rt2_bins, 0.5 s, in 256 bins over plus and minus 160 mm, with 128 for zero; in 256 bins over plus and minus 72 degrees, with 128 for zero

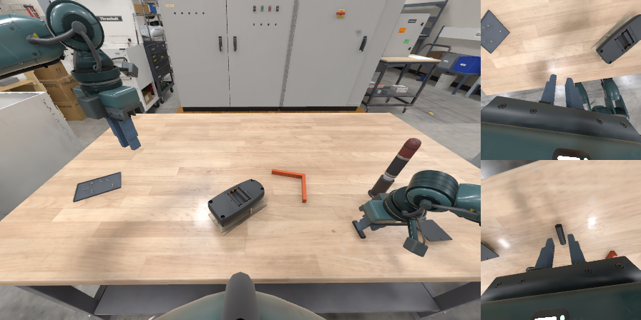R 384 -357 810, 23 0 -97, 0 100 0, 27. L 451 251 1046, 0 0 -100, -38 -93 0, 19. Base. Head 0 39. Camera 115 0 1265, 78 0 -63, 0 -100 0

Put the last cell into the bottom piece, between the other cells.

0 135 128 123 128 140 127 192 128 128 128 128 128 128 211 128 128 128 128 128
